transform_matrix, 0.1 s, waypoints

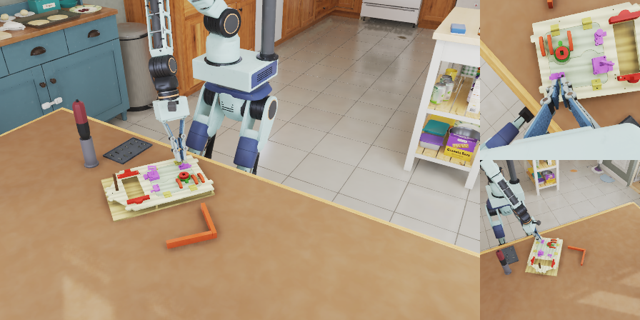R 486 144 59, 16 29 -94, 89 -46 1, 6. Base. Camera 1338 923 773, -71 -46 -54, -54 84 0
matrix: 0.431 0.887 0.165 0.486 0.840 -0.461 0.287 0.144 0.330 0.015 -0.944 0.059; gripper: 0.006
base: 0.000 0.000 0.000

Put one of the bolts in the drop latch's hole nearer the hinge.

matrix: 0.425 0.892 0.157 0.487 0.845 -0.453 0.283 0.144 0.323 0.012 -0.946 0.057; gripper: 0.004
